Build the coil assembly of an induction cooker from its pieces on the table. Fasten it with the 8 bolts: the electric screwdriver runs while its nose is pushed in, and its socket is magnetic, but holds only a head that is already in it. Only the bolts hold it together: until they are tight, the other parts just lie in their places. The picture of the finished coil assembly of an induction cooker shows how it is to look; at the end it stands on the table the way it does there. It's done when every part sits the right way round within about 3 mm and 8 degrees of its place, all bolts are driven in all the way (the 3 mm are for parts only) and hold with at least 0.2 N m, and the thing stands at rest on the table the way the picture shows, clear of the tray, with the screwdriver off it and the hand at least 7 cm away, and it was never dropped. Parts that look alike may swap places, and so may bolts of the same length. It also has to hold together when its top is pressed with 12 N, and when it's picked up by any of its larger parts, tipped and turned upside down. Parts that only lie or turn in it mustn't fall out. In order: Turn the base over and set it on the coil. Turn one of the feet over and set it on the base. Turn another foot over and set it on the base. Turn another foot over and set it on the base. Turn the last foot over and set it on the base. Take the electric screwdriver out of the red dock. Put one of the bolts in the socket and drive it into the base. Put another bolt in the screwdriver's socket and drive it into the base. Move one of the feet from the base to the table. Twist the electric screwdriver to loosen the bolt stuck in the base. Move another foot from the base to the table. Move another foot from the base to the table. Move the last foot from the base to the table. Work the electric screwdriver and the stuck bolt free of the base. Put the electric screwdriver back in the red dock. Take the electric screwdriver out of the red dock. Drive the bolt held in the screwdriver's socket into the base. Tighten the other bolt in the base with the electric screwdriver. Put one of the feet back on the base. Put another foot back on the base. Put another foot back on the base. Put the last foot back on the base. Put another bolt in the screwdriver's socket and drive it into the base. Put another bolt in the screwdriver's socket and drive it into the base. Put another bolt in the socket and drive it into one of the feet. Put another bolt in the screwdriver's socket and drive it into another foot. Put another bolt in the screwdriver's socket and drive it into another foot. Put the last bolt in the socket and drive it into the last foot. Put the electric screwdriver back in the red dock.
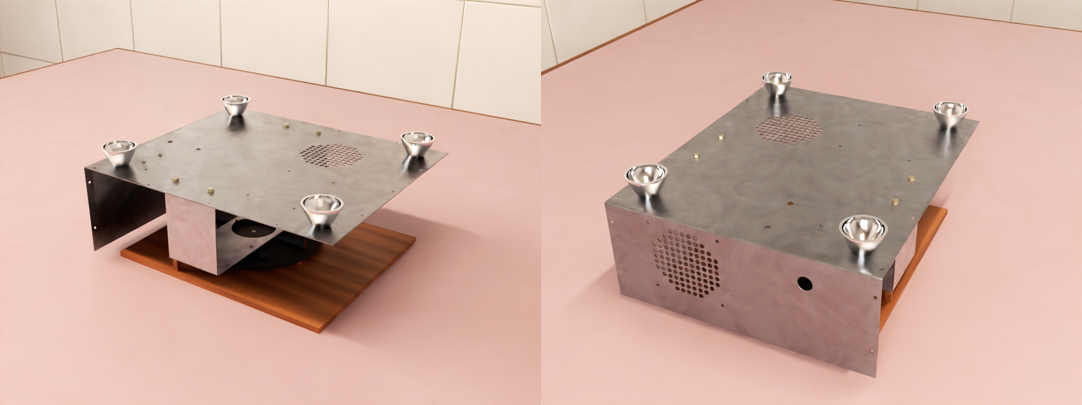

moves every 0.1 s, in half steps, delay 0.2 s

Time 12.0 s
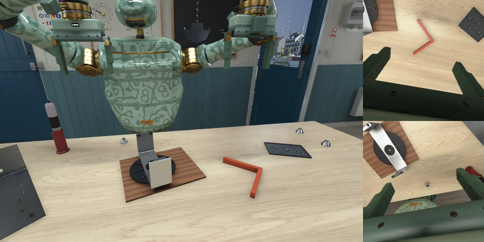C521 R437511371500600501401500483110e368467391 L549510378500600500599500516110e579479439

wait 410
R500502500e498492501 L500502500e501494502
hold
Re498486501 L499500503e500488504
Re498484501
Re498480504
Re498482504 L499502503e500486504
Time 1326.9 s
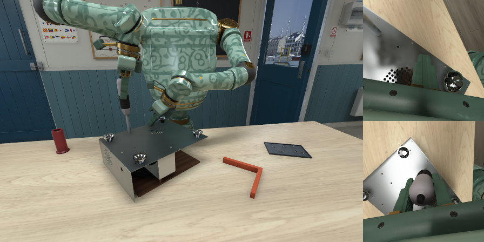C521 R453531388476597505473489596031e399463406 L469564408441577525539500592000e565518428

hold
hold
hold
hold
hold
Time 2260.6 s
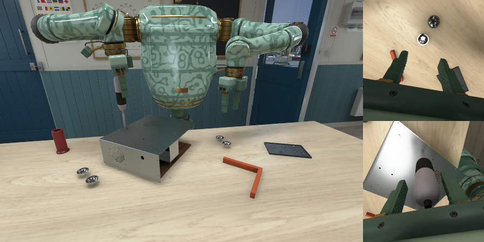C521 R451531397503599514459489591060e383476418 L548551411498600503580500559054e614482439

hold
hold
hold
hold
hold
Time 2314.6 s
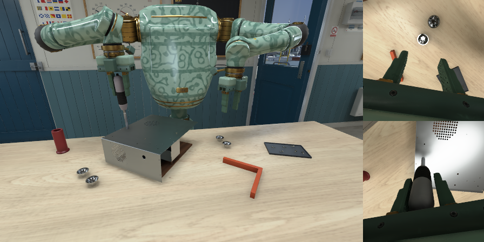C521 R448532398500600509600501490036e381483421 L548551411498600503580500559054e614482439

hold
hold
hold
hold
hold
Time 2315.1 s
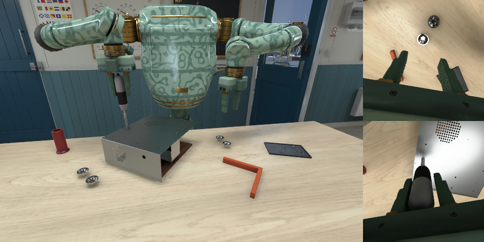C521 R448532398500600509600500495036e382483421 L548551411498600503580500559054e614482439

hold
hold
hold
hold
R500498500500498500500
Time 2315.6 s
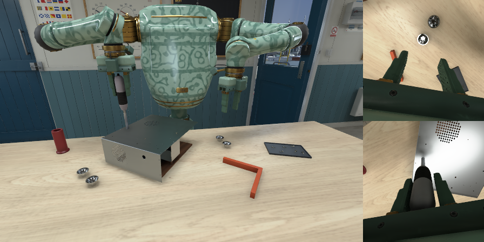C521 R448532398500600509600500495036e382483421 L548551411498600503580500559054e614482439

R501498502500486500500
R502500503499474498500
R504500502499470498500
R503498501500470500500
R503498501500468500500
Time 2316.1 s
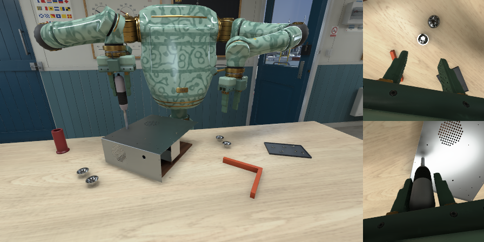C521 R449532398499600508599500511036e382482420 L548551411498600503580500559054e614482439

R504500502500468500500
R504502502500468500500
R503502501500470500500
R501498502500480500500
R501498502
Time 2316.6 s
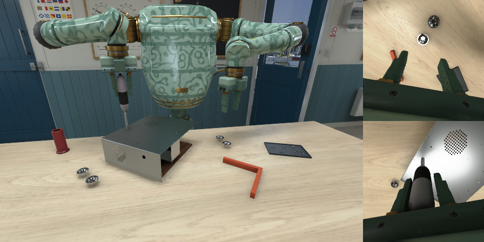C521 R450532398497600508591500541036e383480418 L548551411498600503580500559054e614482439

hold
hold
hold
hold
hold
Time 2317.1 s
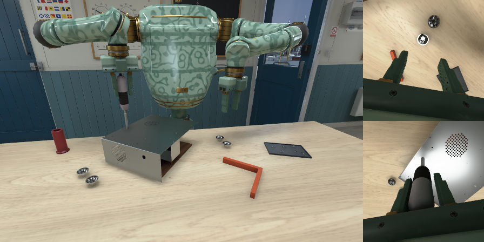C521 R450532398496600508590500543036e384480418 L548551411498600503580500559054e614482439

hold
hold
hold
hold
R500500500500496500500
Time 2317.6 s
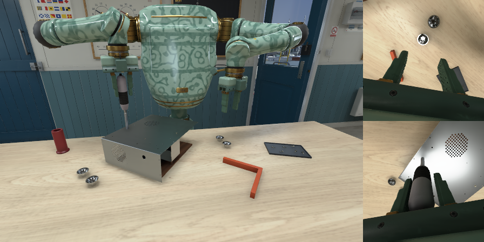C521 R450532398496600508590500543036e384480418 L548551411498600503580500559054e614482439

R501500502501484502500
R502498503501472502500
R502498503500468500500
R502500503500468500500
R502498503500470500500
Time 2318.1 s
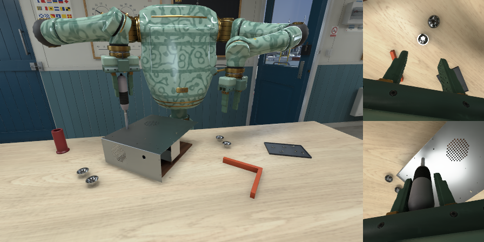C521 R450532398494600507581500559036e384479417 L548551411498600503580500559054e614482439

R502498503500468500500
R502500503500468500500
R502500503500474500500
hold
hold
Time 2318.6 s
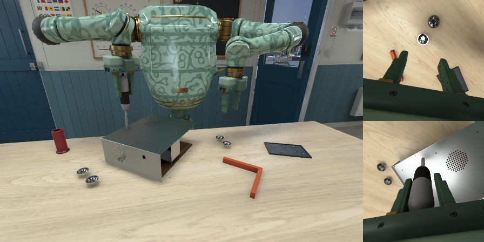C521 R451532399492600506560500580036e385477416 L548551411498600503580500559054e614482439

R500500500500500500500
hold
hold
R499498503
hold
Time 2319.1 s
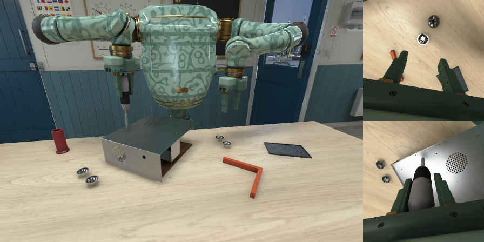C521 R451532399492600506560500580036e385477416 L548551411498600503580500559054e614482439

hold
hold
hold
hold
R501500502499488498500
